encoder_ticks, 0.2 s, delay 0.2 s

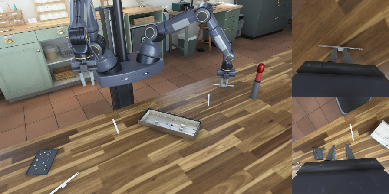R joints -57 16 -83 117 -4 53 -3, 342 -338 275, 0 0 -100, 34 94 -1, 30. L joints 24 56 -33 82 11 34 88, 399 538 13, -7 7 -99, 69 72 0, 19. Torso joints 563. Base. Camera 1277 -508 742, -76 38 -53, 48 87 -6
1403,2227,1108,3375,2008,2647,2017,30,2321,2686,1670,2980,2173,2433,3045,19,563,0,0,2048

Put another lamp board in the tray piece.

1402,2227,1107,3375,2008,2647,2017,30,2332,2679,1682,2982,2177,2434,3033,13,563,0,0,2048
